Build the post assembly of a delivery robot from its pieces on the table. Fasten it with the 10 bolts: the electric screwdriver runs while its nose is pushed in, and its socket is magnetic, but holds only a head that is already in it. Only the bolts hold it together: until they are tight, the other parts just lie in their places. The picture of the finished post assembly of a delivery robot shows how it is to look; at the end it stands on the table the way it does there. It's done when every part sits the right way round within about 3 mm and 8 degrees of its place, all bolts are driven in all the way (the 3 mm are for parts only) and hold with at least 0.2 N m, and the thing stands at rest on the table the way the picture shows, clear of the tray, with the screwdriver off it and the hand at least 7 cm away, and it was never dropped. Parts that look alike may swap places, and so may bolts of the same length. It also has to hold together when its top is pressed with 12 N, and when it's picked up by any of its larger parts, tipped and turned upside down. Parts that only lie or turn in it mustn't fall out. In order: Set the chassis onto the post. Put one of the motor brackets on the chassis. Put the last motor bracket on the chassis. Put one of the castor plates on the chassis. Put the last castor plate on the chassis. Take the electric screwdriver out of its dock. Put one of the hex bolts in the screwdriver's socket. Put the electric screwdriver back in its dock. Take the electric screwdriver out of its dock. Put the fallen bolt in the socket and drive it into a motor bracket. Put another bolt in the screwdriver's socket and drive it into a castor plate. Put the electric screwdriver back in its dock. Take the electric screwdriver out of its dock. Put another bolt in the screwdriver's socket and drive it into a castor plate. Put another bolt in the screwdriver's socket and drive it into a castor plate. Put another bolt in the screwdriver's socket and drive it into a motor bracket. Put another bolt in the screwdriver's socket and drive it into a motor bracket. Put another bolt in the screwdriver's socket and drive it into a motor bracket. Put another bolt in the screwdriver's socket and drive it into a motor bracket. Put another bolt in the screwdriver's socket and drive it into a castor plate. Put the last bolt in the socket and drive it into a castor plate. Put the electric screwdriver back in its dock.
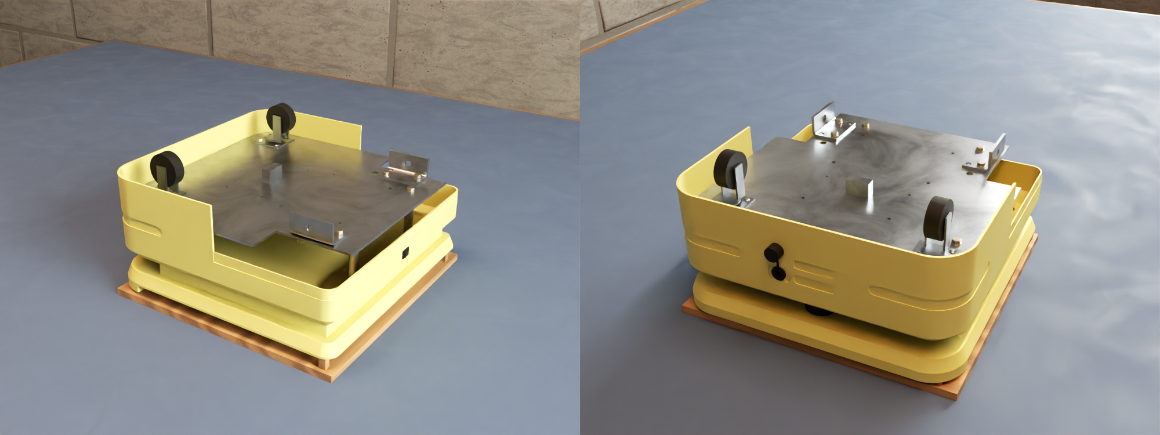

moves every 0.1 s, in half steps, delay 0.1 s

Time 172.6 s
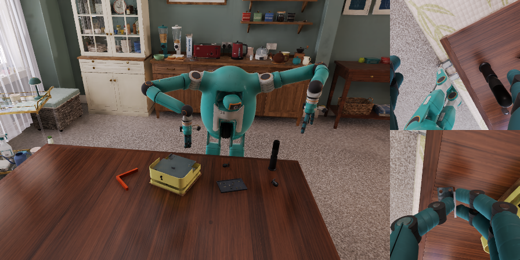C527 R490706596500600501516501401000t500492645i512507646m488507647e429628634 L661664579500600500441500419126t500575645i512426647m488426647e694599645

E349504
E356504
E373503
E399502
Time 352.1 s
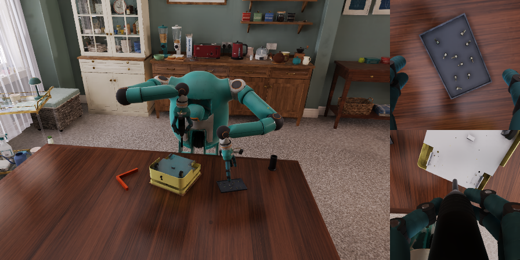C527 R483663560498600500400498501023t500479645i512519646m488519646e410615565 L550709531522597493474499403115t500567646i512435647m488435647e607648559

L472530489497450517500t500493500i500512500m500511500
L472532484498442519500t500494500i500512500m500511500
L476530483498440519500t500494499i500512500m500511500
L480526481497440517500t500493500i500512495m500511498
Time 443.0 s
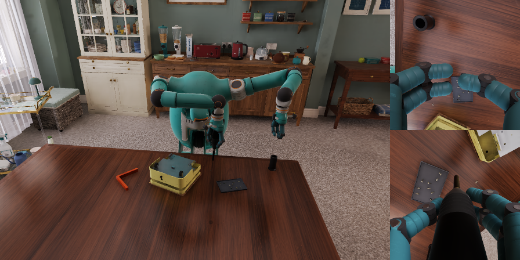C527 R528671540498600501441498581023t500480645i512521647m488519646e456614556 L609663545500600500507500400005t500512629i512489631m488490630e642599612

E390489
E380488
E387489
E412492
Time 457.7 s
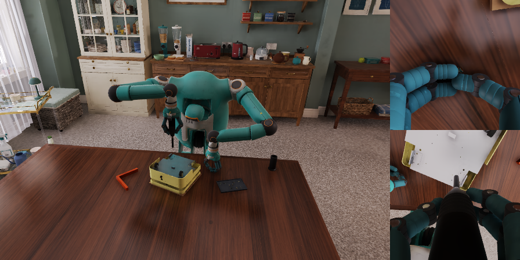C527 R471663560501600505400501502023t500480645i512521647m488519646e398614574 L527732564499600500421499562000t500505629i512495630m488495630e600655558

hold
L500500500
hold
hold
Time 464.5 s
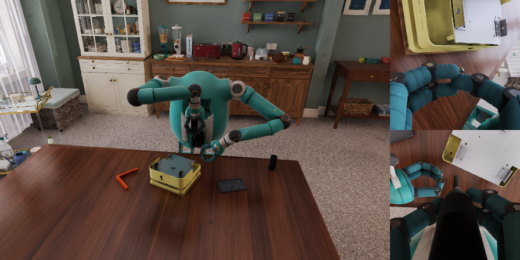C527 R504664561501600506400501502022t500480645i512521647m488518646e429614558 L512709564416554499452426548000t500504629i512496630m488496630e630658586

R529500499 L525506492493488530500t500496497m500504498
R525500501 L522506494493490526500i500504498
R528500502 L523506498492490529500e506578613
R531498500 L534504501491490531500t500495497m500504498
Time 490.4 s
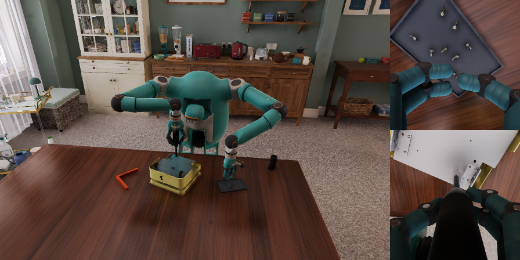C527 R475685569500600505400500501022t500480645i512521647m488518646e400628572 L547720530500600500444500417005t500512630i512490631m488489630e610632557

hold
R499508503
hold
R500508500
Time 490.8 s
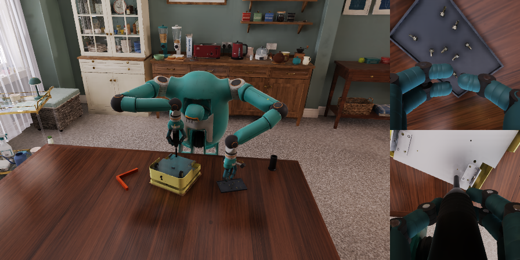C527 R475685569500600505400500501022t500480645i512521647m488518646e400628572 L547720530500600500444500417005t500512630i512490631m488489630e610632557

R500508500
hold
R499508503
hold
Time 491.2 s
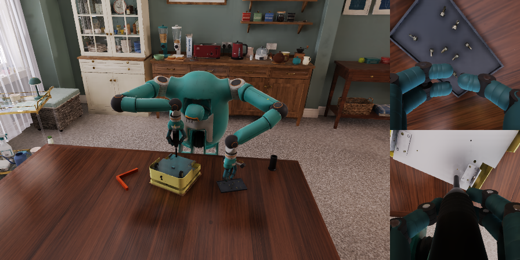C527 R475686569500600505400500501022t500480645i512521647m488518646e400628572 L547720530500600500444500417005t500512630i512490631m488489630e610632557

hold
hold
hold
R500510500
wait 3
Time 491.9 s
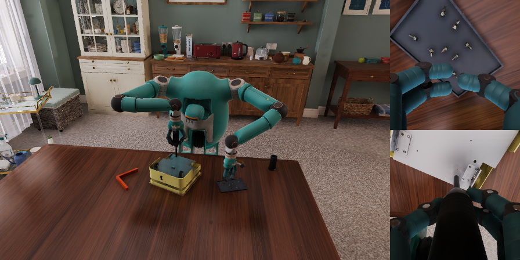C527 R475686569500600505400500501022t500480645i512521647m488518646e400628572 L547720530500600500444500417005t500512630i512490631m488489630e610632557

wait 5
R498506501
R498504501
R500498500
R500494500
R502490499
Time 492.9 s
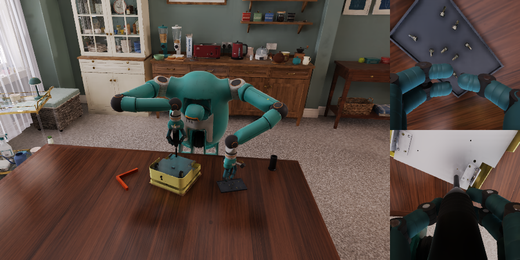C527 R475685569500600505400500501022t500480645i512521647m488518646e400627572 L547720529500600500444500417005t500512630i512490631m488489630e610632557

R502482499
R502466499
R500454500
R498456501
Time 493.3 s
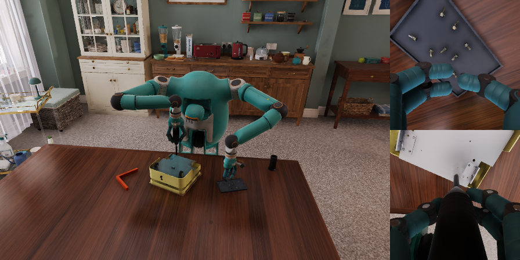C527 R475678569500600505400500501022t500480645i512521647m488518646e400623571 L547720529500600500444500417005t500512630i512490631m488489630e610631557

R498468501
R500482500500500500500i500472487
hold
hold
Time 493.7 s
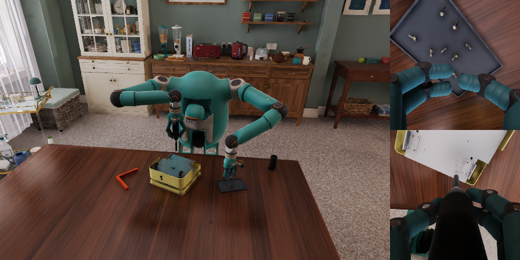C527 R475674569501600505400500501022t500480645i512521647m488518646e400621572 L547720529500600500444500417005t500512630i512490631m488489630e610632557

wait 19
Rm500478490
hold
hold
hold
hold
hold
hold
hold
hold
hold
hold
hold
hold
hold
hold
hold
hold
L500500500500498500500
L500502500503494501500
L502508499510488502500
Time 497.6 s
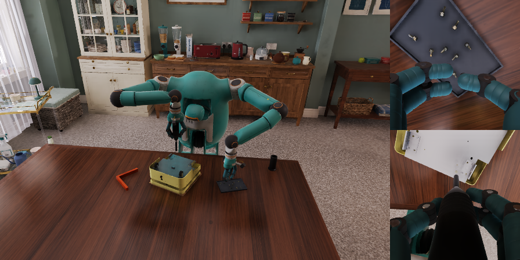C527 R475674569500600505400500501022t500480645i512521647m488518646e400621572 L547720529500600500444500417005t500512630i512490631m488489630e610632557

L501516497520478504500
L500522496528470507500
L501528497525474506500
L501532497512484503500
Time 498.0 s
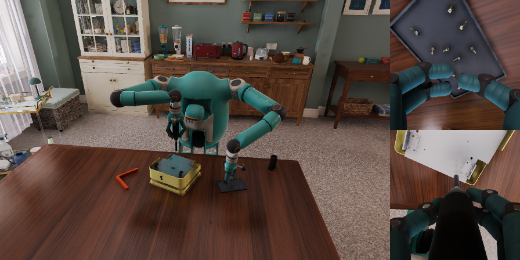C527 R475674569500600505400500501022t500480645i512521647m488518646e400621572 L547724529496599514458511410005t500512630i512490631m488489630e608635556

L500528500505494502500
L501518502
L500512500
L500508500
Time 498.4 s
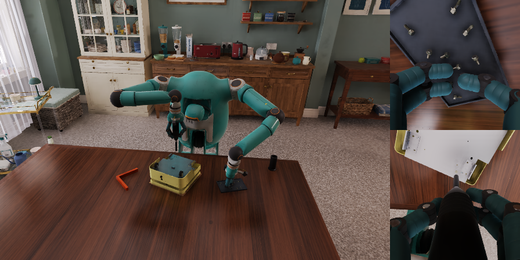C527 R475674569500600505400500501022t500480645i512521647m488518646e400621572 L547729529493598520464516408005t500512630i512490631m488489630e606639556

L500504500
hold
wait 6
L500502500
hold
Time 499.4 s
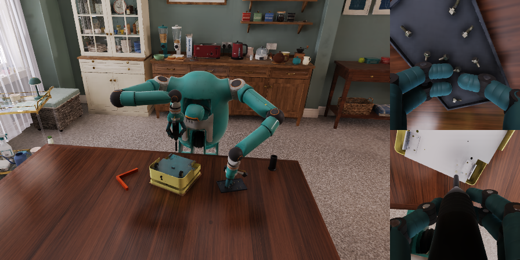C527 R475674569500600505400500501022t500480645i512521647m488518646e400621572 L547730529493598520464516408005t500512630i512490631m488489630e606640556

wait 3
L501500502
hold
L500502500t500495500i500505500m500505500
hold
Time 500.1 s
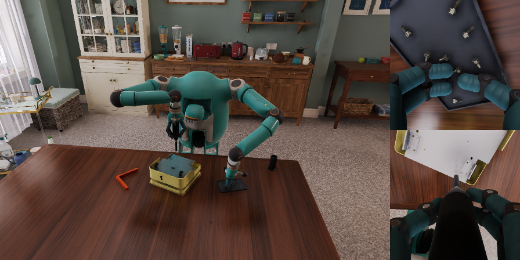C527 R475674569500600505400500501022t500480645i512521647m488518646e400621572 L547730529493598520464516408005t500512630i512490631m488489630e606640556

Lt500495500i500505500m500505500
L500502500t500499499i500501499m500501499
Lt500498498i500502499m500502499
Li500502499
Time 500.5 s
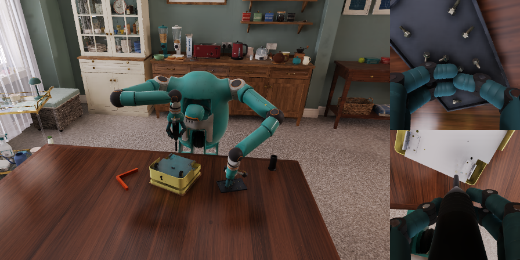C527 R475674569500600505400500501022t500480645i512521647m488518646e400621572 L547731529493598520464516408000t500507629i512495631m488494630e606640556

Lt500498499
hold
hold
hold
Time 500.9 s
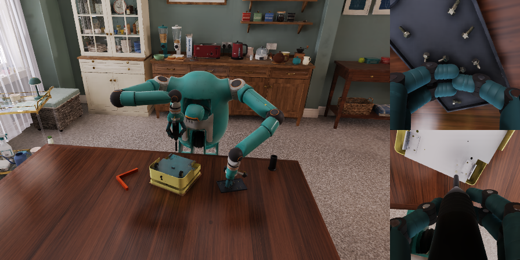C527 R475674569500600505400500501022t500480645i512521647m488518646e400621572 L547731529493598520464516408000t500506628i512496630m488495630e606641556

L501502502
hold
hold
L500500500
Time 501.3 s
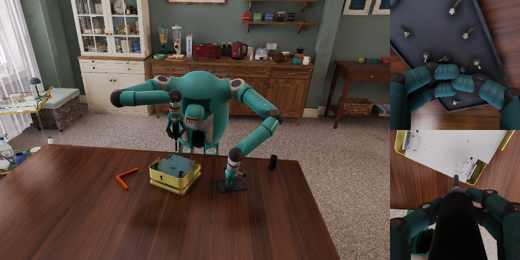C527 R475674569500600505400500501022t500480645i512521647m488518646e400621572 L547731529493598520464516408000t500505628i512496630m488495630e606641556

hold
hold
L500502500
hold
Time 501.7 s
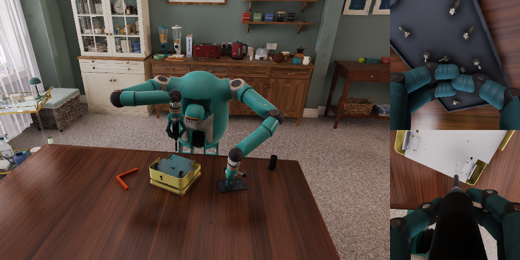C527 R475674569500600505400500501022t500480645i512521647m488518646e400621572 L547731529493598520464516408000t500505628i512496630m488495630e606641556

hold
L500500500
hold
hold
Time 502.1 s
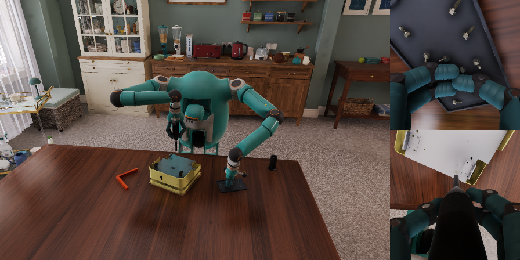C527 R475674569500600505400500501022t500480645i512521647m488518646e400621572 L547731529493598520464516408000t500505628i512496630m488495630e606641556

hold
L500502500
hold
Rm500478491
hold
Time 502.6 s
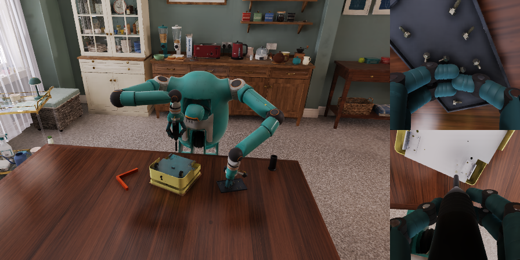C527 R475674569500600505400500501022t500480645i512521647m488518646e400621572 L547731529493598520464516408000t500505628i512496630m488495630e606641556

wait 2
Li500501500
L498498501
L498494501
L500488500m500502499
L500482500
